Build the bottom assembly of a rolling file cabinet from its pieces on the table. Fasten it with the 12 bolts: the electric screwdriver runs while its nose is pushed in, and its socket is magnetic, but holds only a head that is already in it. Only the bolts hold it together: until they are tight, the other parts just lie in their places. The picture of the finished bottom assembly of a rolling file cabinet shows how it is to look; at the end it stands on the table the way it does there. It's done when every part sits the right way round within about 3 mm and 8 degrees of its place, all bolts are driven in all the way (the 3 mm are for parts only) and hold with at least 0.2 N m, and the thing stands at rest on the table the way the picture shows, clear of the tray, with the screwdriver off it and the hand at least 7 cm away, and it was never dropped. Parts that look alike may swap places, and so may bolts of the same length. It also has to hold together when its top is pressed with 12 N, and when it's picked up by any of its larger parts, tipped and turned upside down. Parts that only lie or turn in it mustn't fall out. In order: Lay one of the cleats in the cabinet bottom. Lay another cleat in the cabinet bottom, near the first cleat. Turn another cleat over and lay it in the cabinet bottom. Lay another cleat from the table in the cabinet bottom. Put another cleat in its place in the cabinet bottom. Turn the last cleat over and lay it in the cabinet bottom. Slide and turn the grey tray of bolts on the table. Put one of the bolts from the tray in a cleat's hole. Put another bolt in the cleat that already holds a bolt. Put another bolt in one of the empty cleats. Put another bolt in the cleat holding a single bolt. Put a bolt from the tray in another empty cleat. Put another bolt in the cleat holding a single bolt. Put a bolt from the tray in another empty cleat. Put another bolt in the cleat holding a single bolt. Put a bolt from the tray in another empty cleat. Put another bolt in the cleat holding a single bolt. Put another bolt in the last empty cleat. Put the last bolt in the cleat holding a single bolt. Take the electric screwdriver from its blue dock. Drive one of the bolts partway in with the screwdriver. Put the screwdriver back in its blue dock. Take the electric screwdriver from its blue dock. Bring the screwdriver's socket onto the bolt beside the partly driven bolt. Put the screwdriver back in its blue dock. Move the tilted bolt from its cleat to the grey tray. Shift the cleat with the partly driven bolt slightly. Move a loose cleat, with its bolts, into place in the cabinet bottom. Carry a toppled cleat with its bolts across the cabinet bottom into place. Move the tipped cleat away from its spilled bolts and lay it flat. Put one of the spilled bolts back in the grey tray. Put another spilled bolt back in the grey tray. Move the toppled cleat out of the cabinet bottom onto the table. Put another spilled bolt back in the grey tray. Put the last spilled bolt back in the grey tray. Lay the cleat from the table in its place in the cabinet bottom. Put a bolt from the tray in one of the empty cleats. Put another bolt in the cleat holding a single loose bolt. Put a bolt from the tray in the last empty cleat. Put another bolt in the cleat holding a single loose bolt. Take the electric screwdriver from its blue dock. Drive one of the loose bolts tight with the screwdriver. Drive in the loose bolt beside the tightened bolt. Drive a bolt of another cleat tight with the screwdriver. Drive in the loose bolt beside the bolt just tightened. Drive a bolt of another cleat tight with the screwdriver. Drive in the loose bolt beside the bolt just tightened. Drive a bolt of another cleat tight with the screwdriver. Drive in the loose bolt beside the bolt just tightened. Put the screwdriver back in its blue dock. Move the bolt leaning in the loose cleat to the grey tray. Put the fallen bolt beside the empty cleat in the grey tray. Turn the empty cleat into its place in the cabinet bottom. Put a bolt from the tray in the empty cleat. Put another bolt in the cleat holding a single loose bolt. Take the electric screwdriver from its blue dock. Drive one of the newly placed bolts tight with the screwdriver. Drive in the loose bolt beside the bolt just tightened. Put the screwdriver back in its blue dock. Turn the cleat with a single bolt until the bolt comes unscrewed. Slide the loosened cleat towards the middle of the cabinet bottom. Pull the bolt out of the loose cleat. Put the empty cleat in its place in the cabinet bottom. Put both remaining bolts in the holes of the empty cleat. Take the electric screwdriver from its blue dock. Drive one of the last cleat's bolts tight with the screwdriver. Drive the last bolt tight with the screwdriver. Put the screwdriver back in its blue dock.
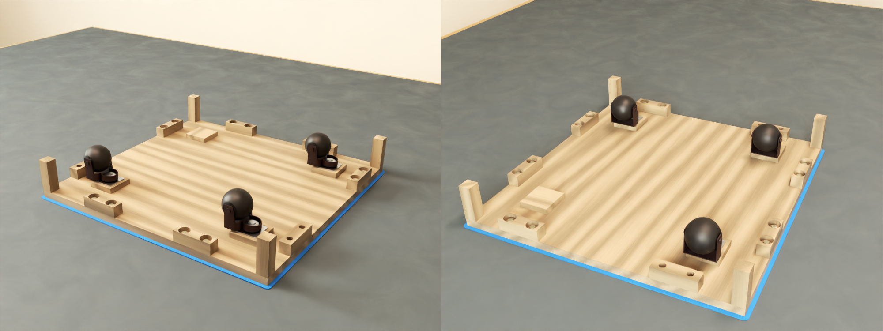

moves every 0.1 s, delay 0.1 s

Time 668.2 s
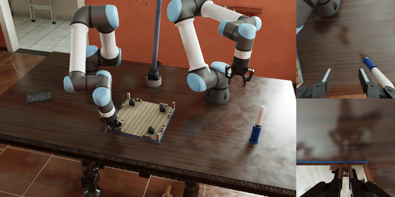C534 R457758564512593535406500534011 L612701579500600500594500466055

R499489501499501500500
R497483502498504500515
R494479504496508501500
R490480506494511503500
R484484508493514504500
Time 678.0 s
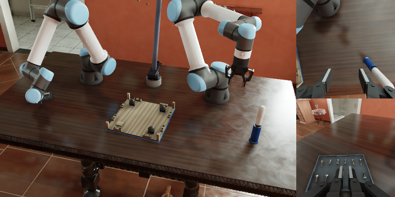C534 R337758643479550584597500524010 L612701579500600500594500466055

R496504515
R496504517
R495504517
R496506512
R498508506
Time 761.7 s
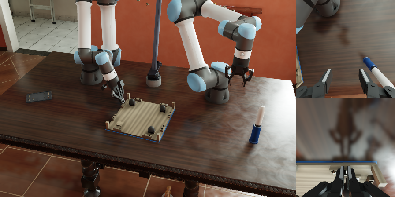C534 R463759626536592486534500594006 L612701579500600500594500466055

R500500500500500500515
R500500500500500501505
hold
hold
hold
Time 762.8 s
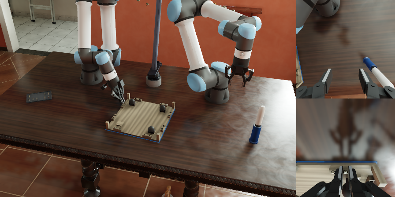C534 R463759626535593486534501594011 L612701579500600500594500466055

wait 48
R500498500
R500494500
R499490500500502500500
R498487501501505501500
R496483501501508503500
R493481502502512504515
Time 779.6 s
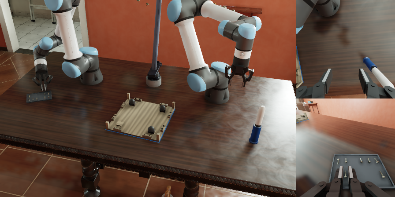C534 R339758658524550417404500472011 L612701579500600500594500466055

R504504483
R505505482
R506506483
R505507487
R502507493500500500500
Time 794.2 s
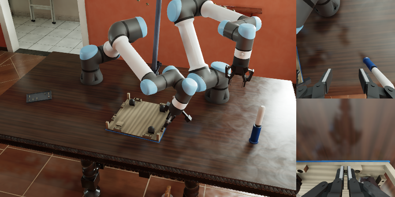C534 R525759570465593513466500406006 L612701579500600500594500466055

hold
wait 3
R500500500500500500514
R500500500500500500505
hold
hold
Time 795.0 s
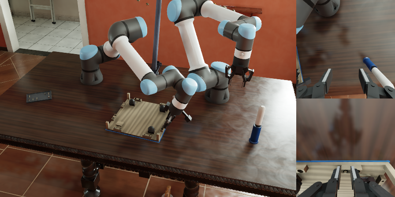C534 R525759570465593513466500406011 L612701579500600500594500466055

hold
hold
hold
hold
hold
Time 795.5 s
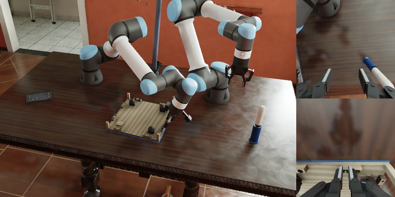C534 R525759570465593513466500406011 L612701579500600500594500466055

hold
hold
hold
hold
hold
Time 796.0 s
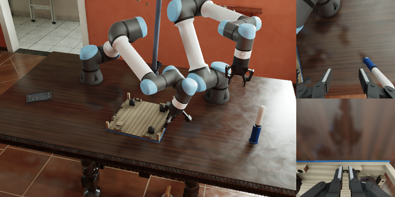C534 R525759570465593513466500406011 L612701579500600500594500466055

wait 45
R500499500
R500497500
R499493499
R497485500500501499500
R493478501499502497515
R486473503498503495500
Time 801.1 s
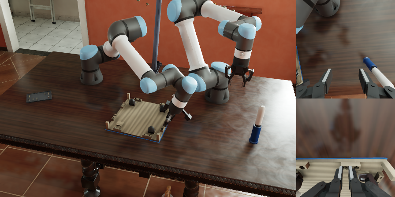C534 R524754570466593513465500406011 L612701579500600500594500466055

R478473506498504494500
R468479508497505492500
R460487510496505491500
R453493512496505491500
R450497513496505492500
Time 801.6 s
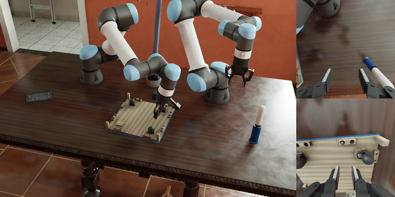C534 R508743574480598509458500409026 L612701579500600500594501466055

R449499513496506492500
R450500513496506492500
R449501511496505492500
R448501510496505492500
R447500511495505492500
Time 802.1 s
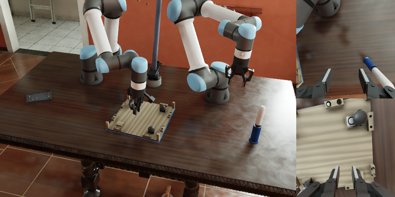C534 R480743580496600502449500414026 L612701579500600500594501466055

R447499512495506493500
R447499512495506493500
R447500512495505493500
R449500513495505493500
R450500513495506493500
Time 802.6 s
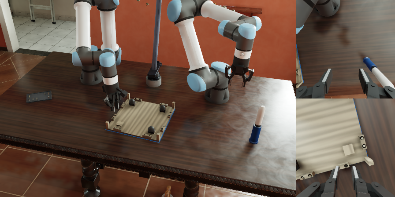C534 R454743586510599493441500419026 L612701579500600500594501466055

R450499513494506493500
R451499514494505494500
R452500516494505494500
R452501520494506494500
R455500524495506494500
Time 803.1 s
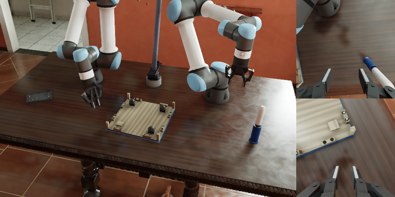C534 R425743596523595478432500427026 L612701579500600500594501466055

R457500527495505494500
R458500530494505494500
R459500532494506494500
R458500533494506494500
R456500533494505495500
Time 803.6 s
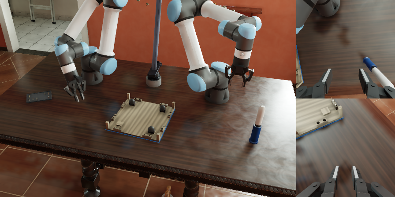C534 R401742612531588464425500434026 L612701579500600500594500466055

R456500533494505495500
R456499533494505494500
R457498532494505494500
R456498532494505494500
R456499533494505495500
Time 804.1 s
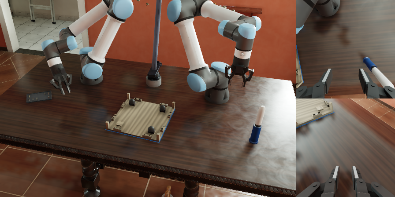C534 R378742629535578448418499443026 L612701579500600500594500466055

R456500533494505495500
R457499533494504494500
R458499533493504494500
R459501532493505495500
R461505530493505495500
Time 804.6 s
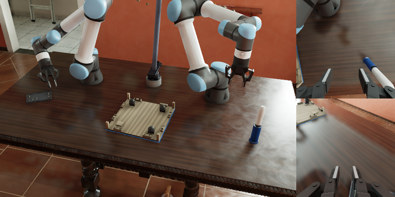C534 R355742647536566434413499451026 L612701579500600500594501466055

R466514526492505495500
R472522522492505495500
R480527516493504496500
R487528509495504498500
R493523504497503498500
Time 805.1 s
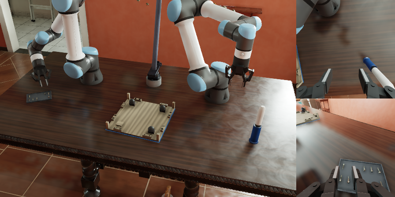C534 R340750659535554423409500458026 L612701579500600500594501466055

R496515502498502499500
R498507501
hold
R500500500
hold
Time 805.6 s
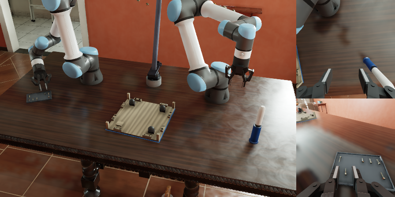C534 R338757660533550420408500461026 L612701579500600500594500466055

hold
hold
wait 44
R500501500500500500485
R501503498
R501505496
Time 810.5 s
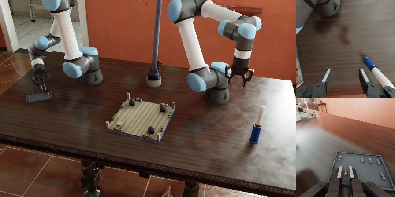C534 R338758660533551420408500461011 L612701579500600500594500466055

R501507495
R502508495
R502508497
R501507499
R500505500
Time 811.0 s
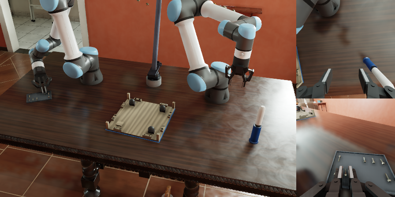C534 R339762658533550420408500461011 L612701579500600500594500466055

hold
hold
R500500500
hold
R500500500500500500489
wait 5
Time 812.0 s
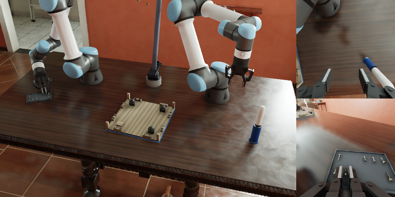C534 R339763658533551420408500461010 L612701579500600500594500466055

hold
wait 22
R500497500
R501494499
R506490497501499500500
R513488494502498501500
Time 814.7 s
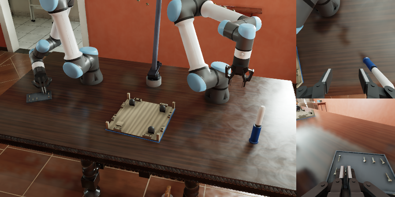C534 R339761658533551420408500461006 L612701579500600500594500466055

R522485488504497502500
R530485483506496503500
R538485479508494504500
R543487477509494504500
R546487477509494504500
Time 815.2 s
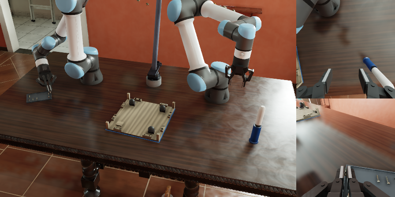C534 R355753649536561429411499455006 L612701579500600500594500466055

R547487478509494504500
R548487478509493505500
R548487478509493505500
R548487478508493505500
R547488479508494505500
